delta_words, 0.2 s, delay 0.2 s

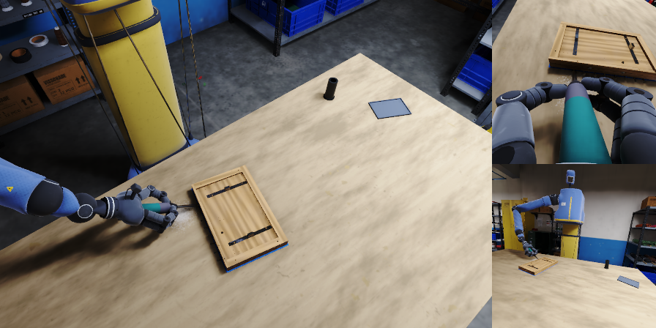R -227 902 502, 74 59 34, 46 -6 -89, 19, tips 0 -21 157, 15 20 159, -15 21 158. Base. Camera 954, 0 80 60, 100 -1 0

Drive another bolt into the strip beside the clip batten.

R right 4 down 1 away 2 tipaway 3 cw 2 tipleft 1 close 14t500514493i500488494m500487494 B500500500
